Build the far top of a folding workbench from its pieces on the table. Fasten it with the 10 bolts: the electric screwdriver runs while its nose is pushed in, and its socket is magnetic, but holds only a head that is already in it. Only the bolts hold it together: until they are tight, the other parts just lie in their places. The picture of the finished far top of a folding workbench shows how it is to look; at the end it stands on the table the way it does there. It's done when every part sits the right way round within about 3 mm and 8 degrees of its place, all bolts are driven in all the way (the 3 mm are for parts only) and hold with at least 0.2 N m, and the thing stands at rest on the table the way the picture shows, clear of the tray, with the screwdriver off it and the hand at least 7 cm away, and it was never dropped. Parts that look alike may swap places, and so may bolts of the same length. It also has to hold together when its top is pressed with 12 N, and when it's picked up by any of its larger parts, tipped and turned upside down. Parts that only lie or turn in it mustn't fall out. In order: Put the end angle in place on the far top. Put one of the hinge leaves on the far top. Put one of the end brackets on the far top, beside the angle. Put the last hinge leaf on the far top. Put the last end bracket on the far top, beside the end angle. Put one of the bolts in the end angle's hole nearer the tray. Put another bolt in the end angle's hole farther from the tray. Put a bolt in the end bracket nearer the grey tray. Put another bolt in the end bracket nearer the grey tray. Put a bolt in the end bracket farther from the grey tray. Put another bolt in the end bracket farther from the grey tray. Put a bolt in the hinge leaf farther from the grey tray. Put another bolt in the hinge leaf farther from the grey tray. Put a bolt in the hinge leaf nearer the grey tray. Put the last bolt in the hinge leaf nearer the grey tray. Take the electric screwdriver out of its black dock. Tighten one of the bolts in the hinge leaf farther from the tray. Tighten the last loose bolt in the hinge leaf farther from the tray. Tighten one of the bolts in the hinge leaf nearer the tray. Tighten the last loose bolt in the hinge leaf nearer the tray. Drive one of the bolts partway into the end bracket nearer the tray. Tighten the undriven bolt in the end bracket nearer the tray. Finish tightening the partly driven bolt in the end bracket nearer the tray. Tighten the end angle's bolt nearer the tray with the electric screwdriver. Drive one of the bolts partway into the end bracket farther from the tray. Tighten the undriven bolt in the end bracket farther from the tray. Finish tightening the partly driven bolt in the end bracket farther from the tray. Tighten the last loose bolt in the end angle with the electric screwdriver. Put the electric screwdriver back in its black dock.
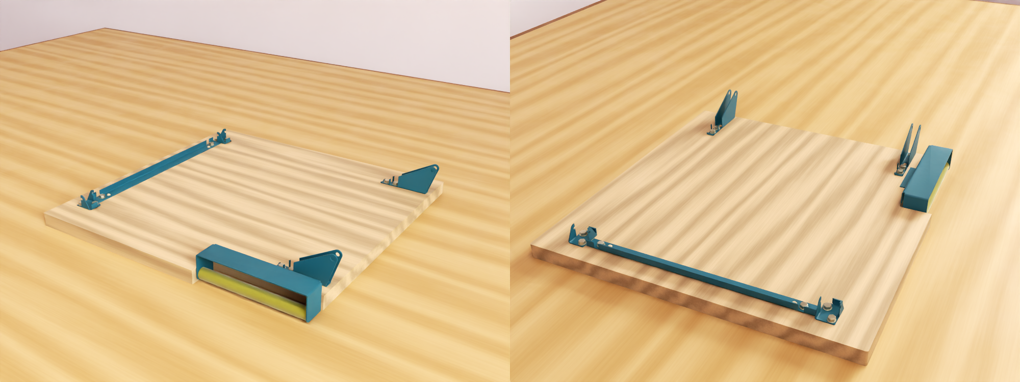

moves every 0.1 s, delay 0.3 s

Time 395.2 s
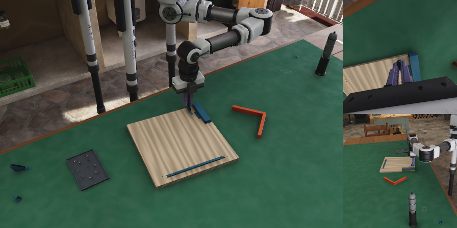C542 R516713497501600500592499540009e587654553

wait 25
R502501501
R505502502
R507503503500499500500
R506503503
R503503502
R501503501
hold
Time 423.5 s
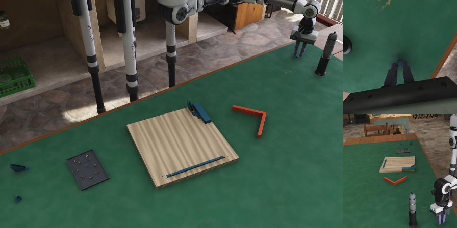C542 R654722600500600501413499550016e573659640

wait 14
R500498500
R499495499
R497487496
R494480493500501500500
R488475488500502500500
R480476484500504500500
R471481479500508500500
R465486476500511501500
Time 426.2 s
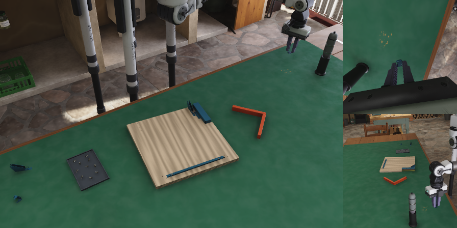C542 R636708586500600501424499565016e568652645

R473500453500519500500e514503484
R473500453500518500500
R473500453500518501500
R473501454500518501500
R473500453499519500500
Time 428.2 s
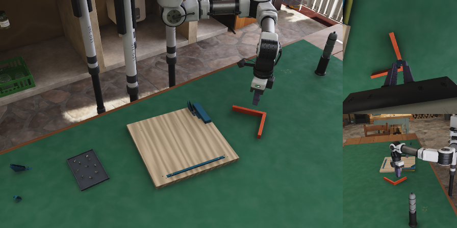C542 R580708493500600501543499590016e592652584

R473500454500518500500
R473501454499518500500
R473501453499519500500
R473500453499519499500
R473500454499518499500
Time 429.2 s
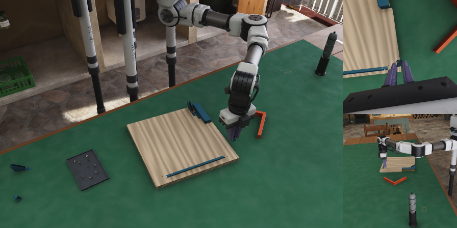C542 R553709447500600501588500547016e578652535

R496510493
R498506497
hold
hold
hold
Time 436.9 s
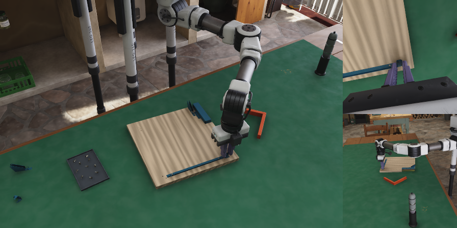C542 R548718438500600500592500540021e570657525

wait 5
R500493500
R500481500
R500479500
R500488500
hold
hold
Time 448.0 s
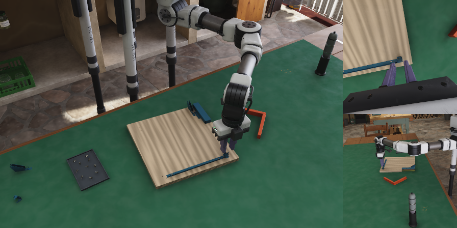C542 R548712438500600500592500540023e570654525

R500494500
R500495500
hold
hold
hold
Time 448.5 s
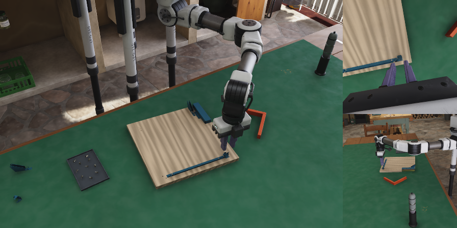C542 R548709438500600500592500540023e570652525

hold
B499499500
B497496501
B494491502
B490485504
B486479505
B483474507
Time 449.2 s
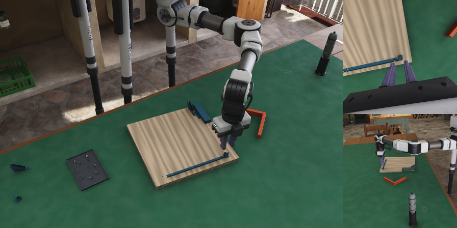C542 R547708438500600500592500540023e570652525

B480469507
B477466508
B474462509
B473459511
B472457511
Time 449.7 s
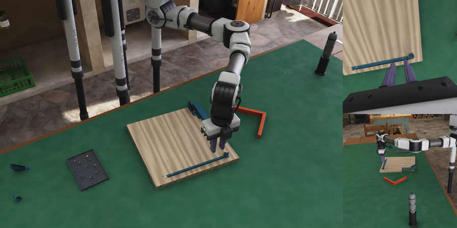C542 R537708434500600500591500542023e559652522

B471456511
B469454511
B469454511
B470454511
B471456511
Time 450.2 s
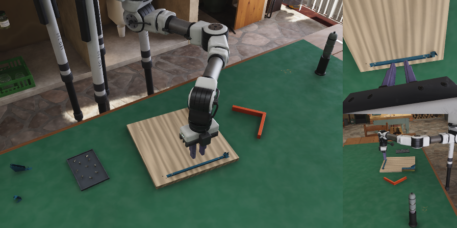C542 R520708428500600500589500546023e539652517

B472457511
B473460510
B475463509
B478467508
B481471507
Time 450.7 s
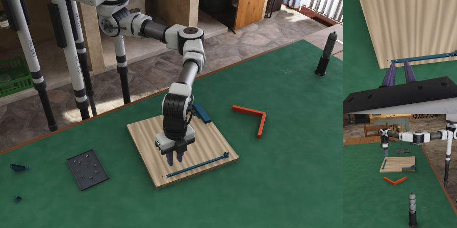C542 R502708420500600500587500549023e518652510

B484476506
B487481505
B490486504
B494492502
hold
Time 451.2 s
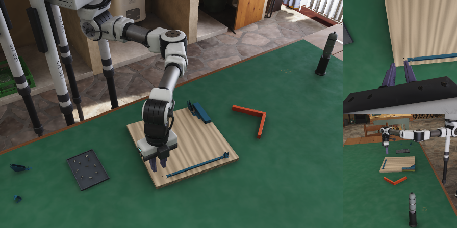C542 R490708415500600500586499551023e503652505

hold
hold
hold
hold
hold
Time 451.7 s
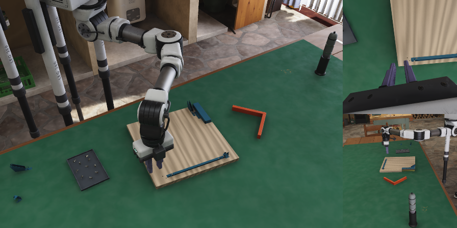C542 R488708414500600500586500552023e499652503

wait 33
R497500500500499500500
R491500501500497500500
R481500501500494500500
R471500502500491500500
R461500503500488500500
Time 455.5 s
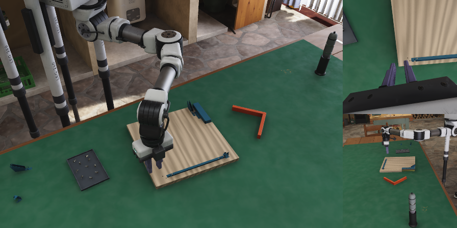C542 R487708414500600500585500552023e499652503

R453500504500485500500
R448500504500483500500
R446500504500483500500
R446499504500483500500
R446499504500483501500
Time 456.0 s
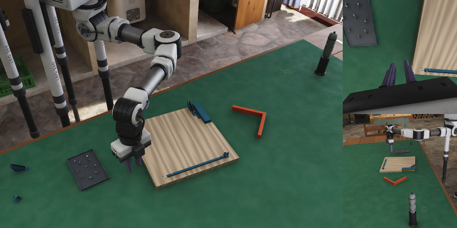C542 R469708416501600500573499568023e498651502

R446499504500483501500
R446500504500483501500
R446500504500483500500
R447501503501483500500
R446500503500483500500
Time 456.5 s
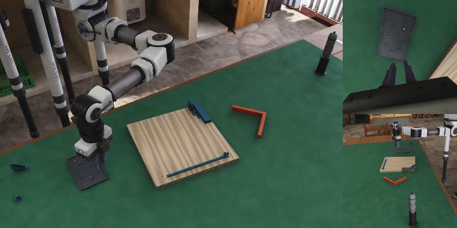C542 R442708418501600500549500587023e492650494

R446500504500482500500
R446500504500483501500
R446500503500483501500
R446500503500483500500e468502478
R446500504500483500500
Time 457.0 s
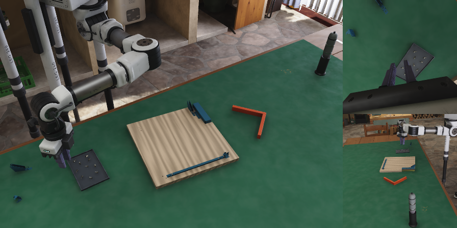C542 R414708420501600500521499598023e480648483

R447501504500483500500
R450503504500484500500
R456506503500487500500
R465509503499491501500
R475510502499494501500
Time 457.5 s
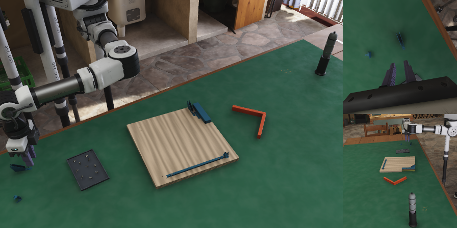C542 R387708422501600501491499600023e464648472

R485510501
R493507500
R498504500
R499501500500500500500
hold
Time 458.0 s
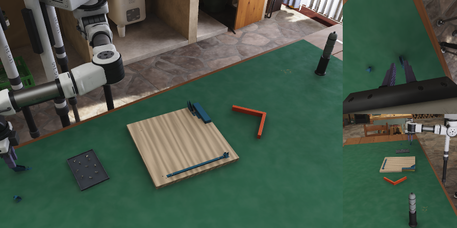C542 R373713423501600500478500598023e452650467

hold
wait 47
R501502501
R501504502
R501508503500501500500
R501510504
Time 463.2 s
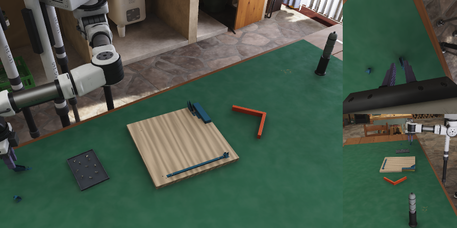C542 R373713423501600500479500598023e451650467

R502511503
R501510501
R500508500
R500505500
R500503500
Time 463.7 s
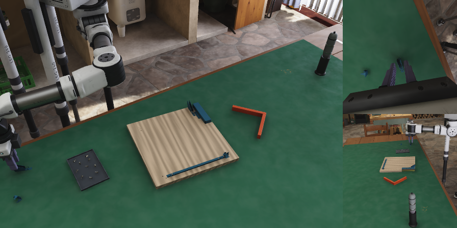C542 R373717424501600500479500598023e452652467

hold
R500500500
hold
hold
hold
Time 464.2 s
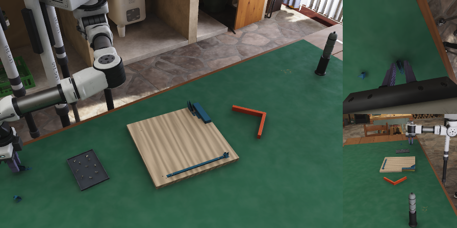C542 R373720424501600500479500598023e452653467

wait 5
R500500500500500500496
hold
hold
hold
R500500500500500500505
R500500500500500500505
R500500500500500500505
R500500500500500500505
R500500500500500500505
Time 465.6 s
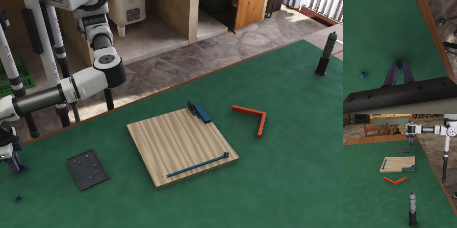C542 R373719424501600500479500598013e452653467

R500500500500500500505
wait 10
R500498500
R502494501
R505487503500501500500
R510481505500502500500
R518478510500504500500
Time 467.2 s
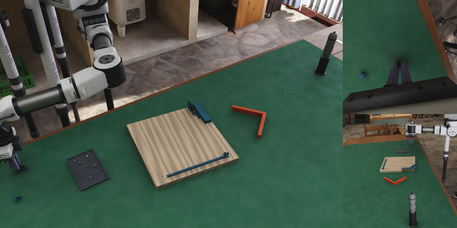C542 R373719424501600500479500598009e452653467

R526480515501507500500
R535485520501512500500
R540491522500516500500
R544495524500518500500
R546498525501519500500
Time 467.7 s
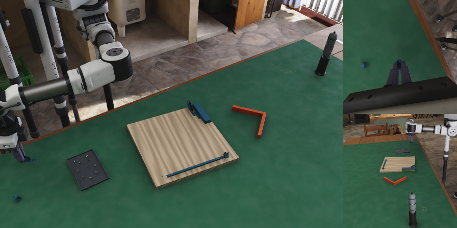C542 R380711428500600500485500599009e460648471

R547500525501520499500
R547501526501520499500
R546501526500520500500
R547500525501520500500e537506541
R547500525501520500500
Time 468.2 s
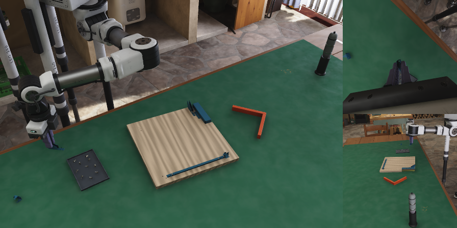C542 R403708440500600500516500599009e481647484

R546501525501520499500
R546500525500520500500
R546501526500520500500
R547500526500520500500
R546500526500520499500
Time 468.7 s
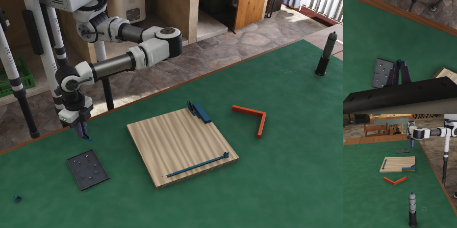C542 R426708453500600500550500587009e500649505

R546500525501520499500
R546501525501520499500
R544502524500519500500
R541505523500517500500
R533508519500513500500
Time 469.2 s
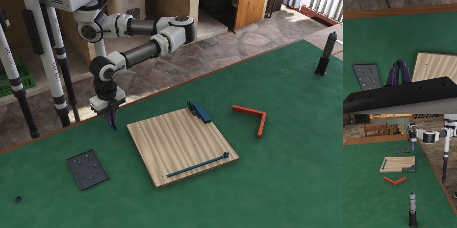C542 R450708466501600500577500564009e511651532

R525509514501509499500
R516509508
R509507505500502500500
R503504502
hold
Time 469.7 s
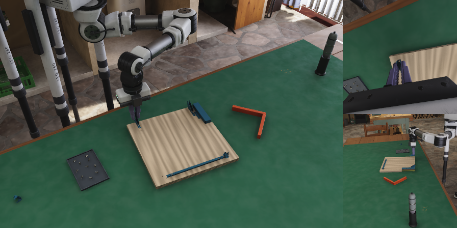C542 R469711476500600500591500542009e514655554

hold
hold
R500500500
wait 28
R499501499
R497502499
R495504499
R495505499
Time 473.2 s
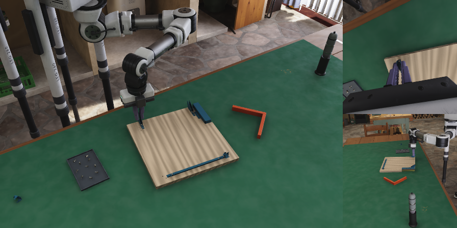C542 R471713477500600500592500540009e514656557

R497504499
R499503499
hold
hold
hold
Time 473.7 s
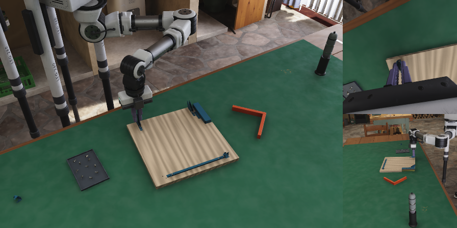C542 R469715477500600500592500540009e514656555

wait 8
R500501500
R500502500
R500502500
hold
hold
hold
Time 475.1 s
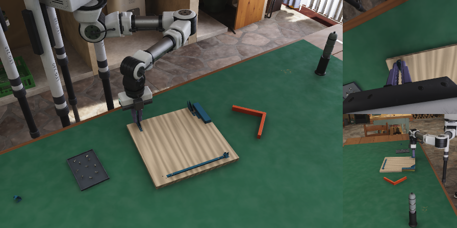C542 R469716477500600500592500540009e514657555

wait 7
R500501500500500500515
R500501500500500500506
hold
hold
hold
R500499500500500500496
hold
hold
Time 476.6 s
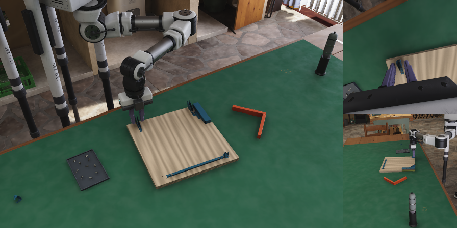C542 R469716477500600500592500540020e514657555

hold
R500500500500500500495
hold
hold
R500500500500500500505
hold
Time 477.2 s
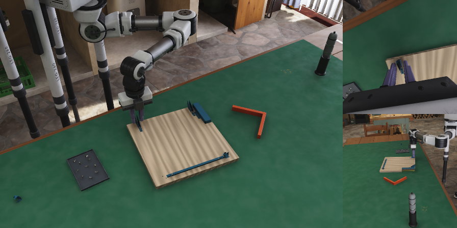C542 R469716477500600500592500540020e514657555

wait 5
R500499500
R500495500
R500490500
R500486500
R500485500
R500487500
